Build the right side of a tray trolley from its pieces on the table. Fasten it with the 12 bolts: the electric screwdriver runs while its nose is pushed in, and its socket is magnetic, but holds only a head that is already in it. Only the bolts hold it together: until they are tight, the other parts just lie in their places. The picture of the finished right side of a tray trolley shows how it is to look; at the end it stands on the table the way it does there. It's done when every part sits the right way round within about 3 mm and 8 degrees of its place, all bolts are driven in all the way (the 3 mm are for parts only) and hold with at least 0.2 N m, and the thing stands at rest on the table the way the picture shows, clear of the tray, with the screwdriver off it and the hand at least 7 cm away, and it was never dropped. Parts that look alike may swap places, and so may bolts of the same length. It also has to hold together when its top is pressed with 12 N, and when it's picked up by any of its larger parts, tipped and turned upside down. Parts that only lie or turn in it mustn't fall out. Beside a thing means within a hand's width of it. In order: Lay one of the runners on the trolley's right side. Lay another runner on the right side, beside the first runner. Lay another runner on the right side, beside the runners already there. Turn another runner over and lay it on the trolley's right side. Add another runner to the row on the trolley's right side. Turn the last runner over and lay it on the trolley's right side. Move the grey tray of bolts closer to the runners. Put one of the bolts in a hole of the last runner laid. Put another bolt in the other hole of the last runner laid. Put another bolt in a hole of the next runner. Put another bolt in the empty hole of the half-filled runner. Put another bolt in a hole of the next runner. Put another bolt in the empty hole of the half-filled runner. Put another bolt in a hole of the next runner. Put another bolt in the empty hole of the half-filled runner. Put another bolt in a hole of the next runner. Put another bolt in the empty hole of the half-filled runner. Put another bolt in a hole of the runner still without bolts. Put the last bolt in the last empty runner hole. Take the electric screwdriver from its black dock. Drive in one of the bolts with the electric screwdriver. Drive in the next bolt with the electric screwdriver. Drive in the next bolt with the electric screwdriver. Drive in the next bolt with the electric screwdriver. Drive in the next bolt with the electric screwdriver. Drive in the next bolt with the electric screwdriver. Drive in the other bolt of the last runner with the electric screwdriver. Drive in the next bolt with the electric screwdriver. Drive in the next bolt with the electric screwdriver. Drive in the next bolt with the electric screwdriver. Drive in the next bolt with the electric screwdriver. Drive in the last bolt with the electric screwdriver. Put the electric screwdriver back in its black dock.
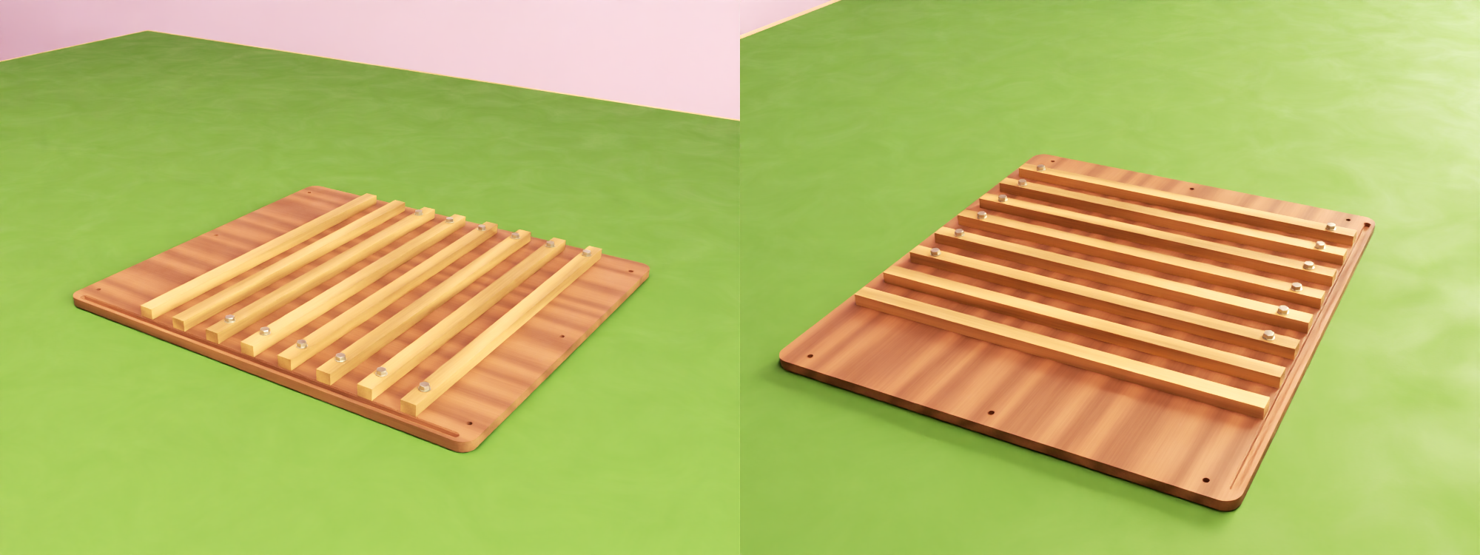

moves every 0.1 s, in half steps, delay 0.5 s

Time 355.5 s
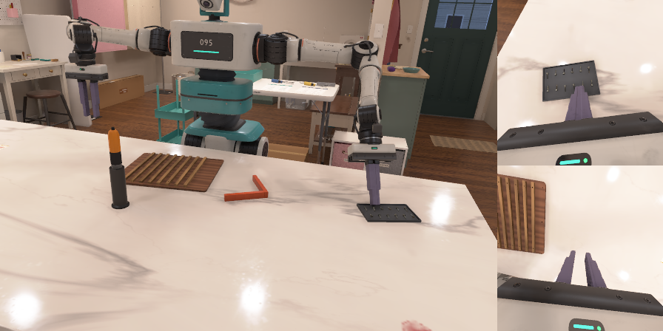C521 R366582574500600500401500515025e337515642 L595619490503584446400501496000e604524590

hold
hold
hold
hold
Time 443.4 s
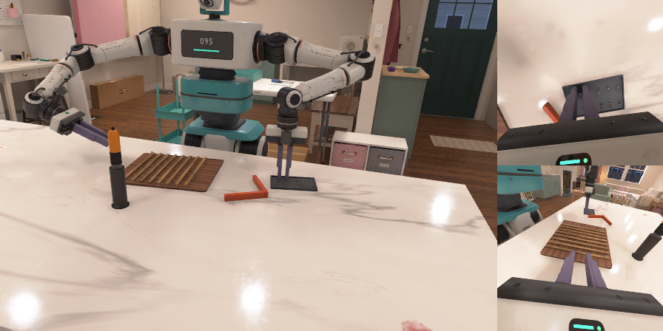C521 R389599551590544494493500400025e342538622 L534620536500600497599500488013e596531574

L498490501
L494468502501500502500
L475456500508492506500
L436464497519480513500e475510460
L408480494526472517500
L394490492529470520500
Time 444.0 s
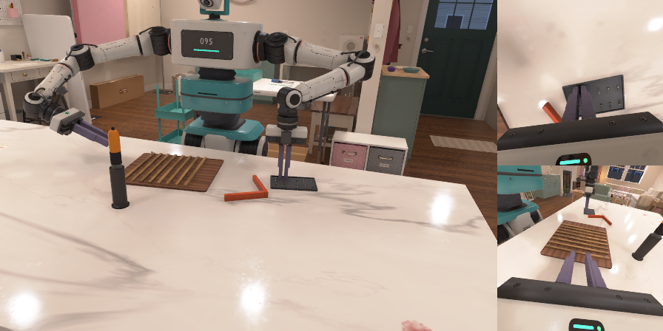C521 R389599551590544494493500400025e342538622 L534620536500600497599500488006e596531574

L391496493530468522500
R500500500 L393494492528466523500
L394494492528466523500
L393492492528468523500e452524463
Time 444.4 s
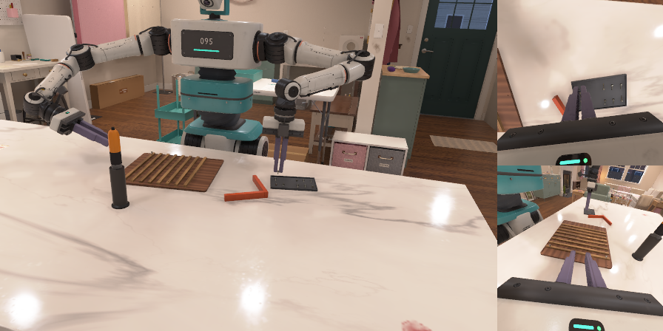C521 R389599551590544494493500400025e342538622 L527613536494600503600506495006e594531570

L391490493530468522500
L390488491528468521500
L392490490528468521500
L395490487528466523500
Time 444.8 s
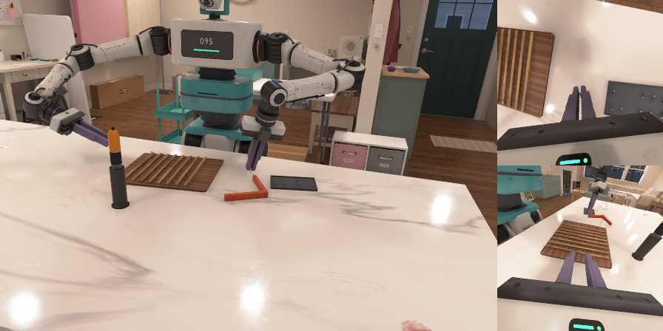C521 R389599551590544494493500400025e342538622 L500611534474593524595520526006e580540556

L396490485528466523500
L394488483528466523500
L392488484528466523500
L395488485528466521500
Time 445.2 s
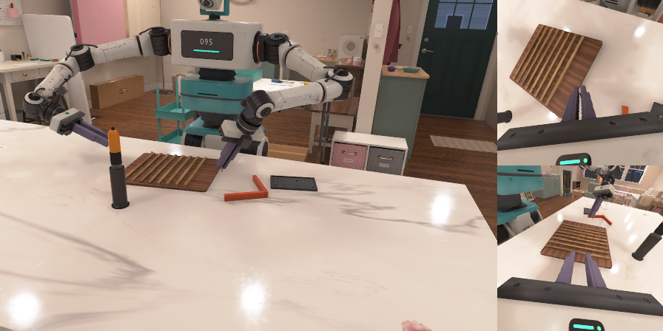C521 R389599551590544494493500400025e342539622 L476609532453581535582525552006e569547549

L396490485529466520500
L394488483528466523500
L393488481528466523500
L395488479528466521500
